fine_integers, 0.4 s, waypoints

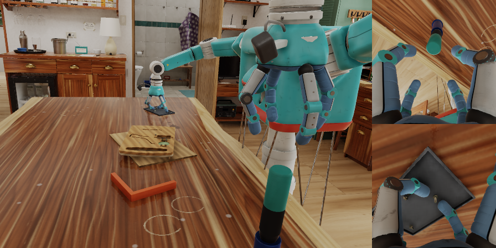R 443 -558 766, 1 0 -100, -84 -55 -1, 22, tips 0 -17 111, 96 0 108, 0 18 111, -96 0 109. L 296 598 1055, -9 -3 -100, 100 3 -9, 69, tips 0 42 123, 42 0 123, 0 -41 123, -41 0 123. Base. Camera 477 953 1166, -12 -95 -30, -99 12 5
44265,-55766,76564,-27614,14890,-57,2155,0,-1729,11094,9620,0,10830,0,1766,11082,-9614,0,10862,29611,59808,105504,-21533,-22196,1258,6938,0,4154,12306,4178,0,12335,0,-4124,12343,-4140,0,12321,0,0,0

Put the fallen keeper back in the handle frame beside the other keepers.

45412,-54947,76643,-27617,14885,-55,2227,0,-1753,11090,9628,0,10821,0,1815,11082,-9629,0,10896,29622,59816,105495,-21514,-22172,1305,6947,0,4160,12303,4188,0,12328,0,-4222,12315,-4132,0,12326,15,-2,4
